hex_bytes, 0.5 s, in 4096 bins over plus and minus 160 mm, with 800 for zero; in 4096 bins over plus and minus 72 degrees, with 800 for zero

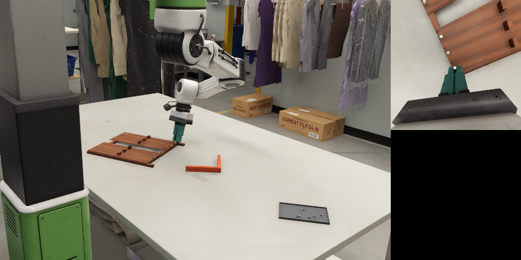R -63 615 1717, -17 96 -20, -77 0 63, 6. Base. Camera 644, 1 32 95, 100 -3 0

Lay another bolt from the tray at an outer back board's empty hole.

7F880381C800800800FFC800800800
